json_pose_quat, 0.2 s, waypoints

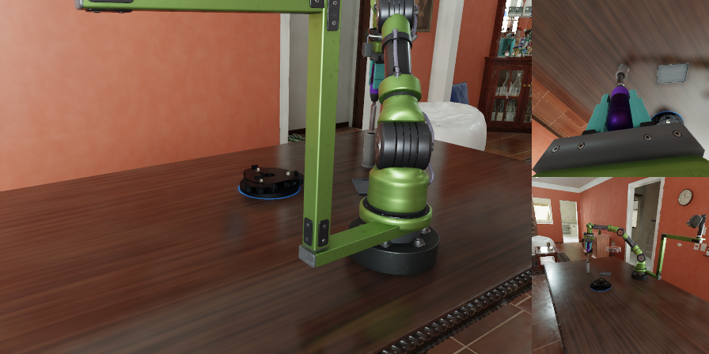R 410 -358 1025, 9 -7 -99, -86 49 -11, 32. Camera -494 604 1175, 80 -51 -33, -54 -84 0
{"arm": {"position": [0.410, -0.358, 1.025], "rotation": [0.020, -0.501, 0.863, -0.053], "gripper": 0.032}}

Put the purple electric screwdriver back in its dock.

{"arm": {"position": [0.411, -0.357, 1.010], "rotation": [0.020, -0.502, 0.863, -0.053], "gripper": 0.000}}
